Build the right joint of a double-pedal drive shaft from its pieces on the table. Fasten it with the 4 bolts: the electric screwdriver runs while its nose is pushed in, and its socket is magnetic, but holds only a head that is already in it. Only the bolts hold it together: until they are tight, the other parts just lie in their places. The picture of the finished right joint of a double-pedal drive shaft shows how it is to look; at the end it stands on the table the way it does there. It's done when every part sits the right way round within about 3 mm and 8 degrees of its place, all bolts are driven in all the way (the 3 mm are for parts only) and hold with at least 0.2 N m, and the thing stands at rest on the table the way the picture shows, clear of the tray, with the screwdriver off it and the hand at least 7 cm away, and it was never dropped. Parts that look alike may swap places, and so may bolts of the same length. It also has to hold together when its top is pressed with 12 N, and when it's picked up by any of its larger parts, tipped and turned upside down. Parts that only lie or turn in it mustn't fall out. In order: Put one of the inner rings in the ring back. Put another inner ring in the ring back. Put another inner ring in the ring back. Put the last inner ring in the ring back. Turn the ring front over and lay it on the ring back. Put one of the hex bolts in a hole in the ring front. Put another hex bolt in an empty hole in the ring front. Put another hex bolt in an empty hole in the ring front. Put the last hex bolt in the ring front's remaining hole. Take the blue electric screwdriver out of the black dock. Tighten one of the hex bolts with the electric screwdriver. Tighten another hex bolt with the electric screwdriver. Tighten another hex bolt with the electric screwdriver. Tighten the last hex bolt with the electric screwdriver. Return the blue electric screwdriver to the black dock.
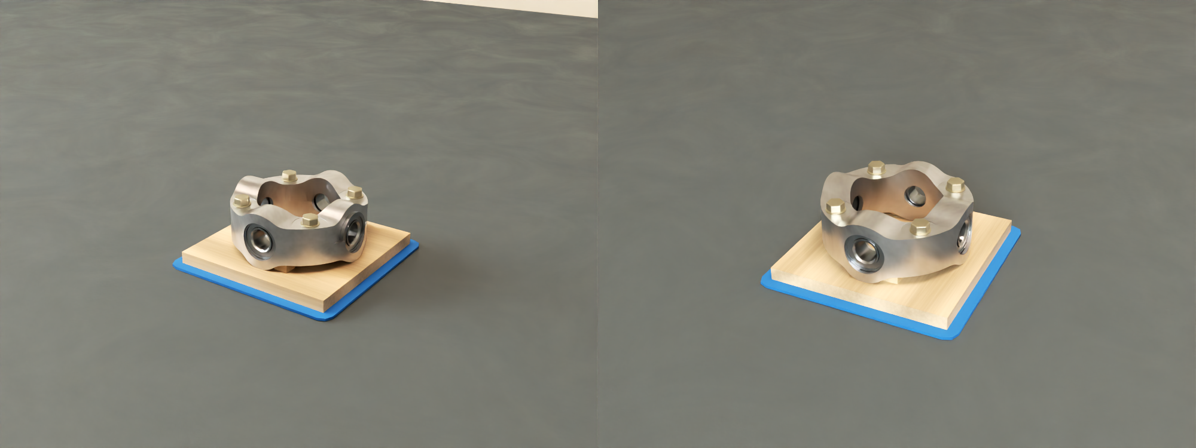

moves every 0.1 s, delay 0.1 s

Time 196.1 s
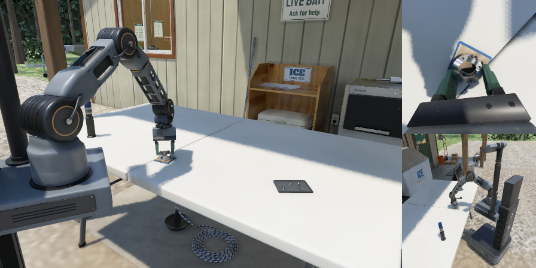C519 R464612518503598481401500483052e436500477

hold
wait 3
R500501500499500500500
R499501502
R499501502499500500500
R500500501499500500500
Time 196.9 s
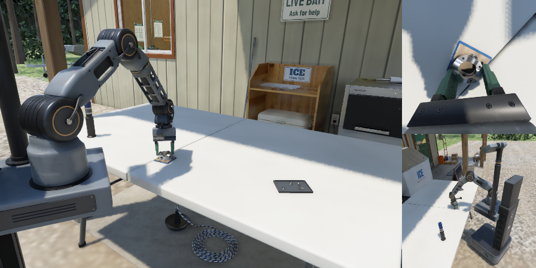C519 R464612518503598480401499483052e436501477

R500501500498500500500
R500501500497500499500
R500502500496500499500
R500502500496500499500
R500501499
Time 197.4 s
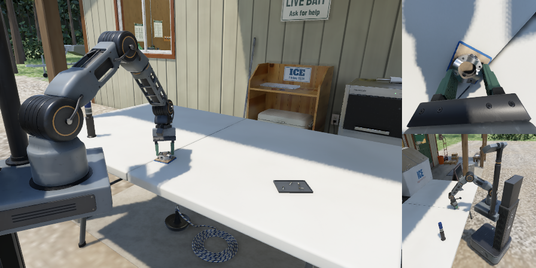C519 R464613518504597474401500483052e436503479

R501501497499500499500
hold
R501502498
R500502499
R499502500
hold
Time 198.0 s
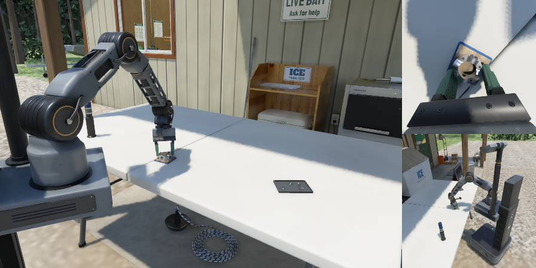C519 R464613518505596473402500482052e435503479

R500502499
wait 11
R500502499500500500514
R500502499500500500512
hold
hold
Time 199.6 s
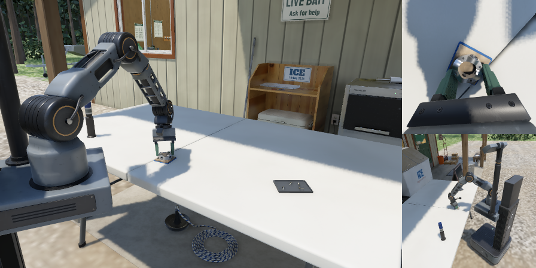C519 R464613518505596473402500482057e435503479

hold
hold
hold
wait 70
R500498500
R500496500500500500516
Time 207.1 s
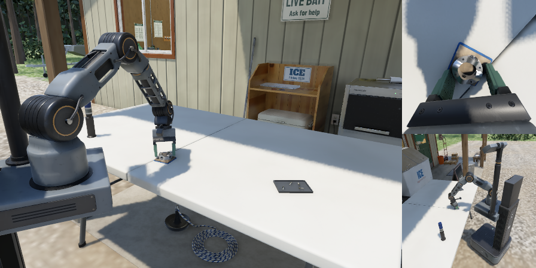C519 R464613518505596473402500483064e435503479

R500489499
R500481499
R502468497500495501500
R505458495501489502500
R509454491501482503500
